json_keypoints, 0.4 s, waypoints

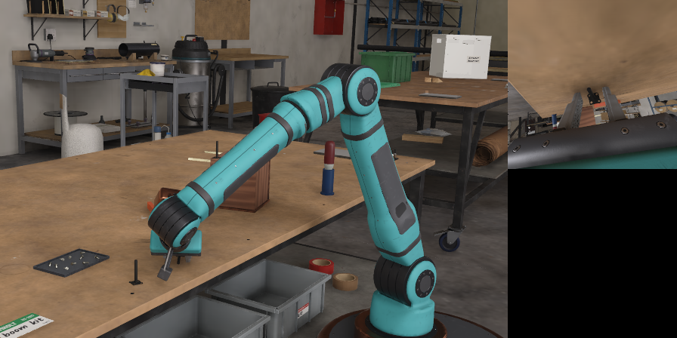R 426 563 17, 45 -64 -62, 82 57 0, 36. Base. Camera -500 1740 555, 51 -83 -21, -85 -53 3
{"arm": {"points": [371.7, 640.3, 90.7, 403.3, 547.2, 16.4, 449.0, 579.3, 16.6]}, "base": [0.0, 0.0, 0.000]}

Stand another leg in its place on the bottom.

{"arm": {"points": [371.4, 640.3, 89.8, 417.7, 557.6, 15.6, 434.1, 569.1, 15.7]}}
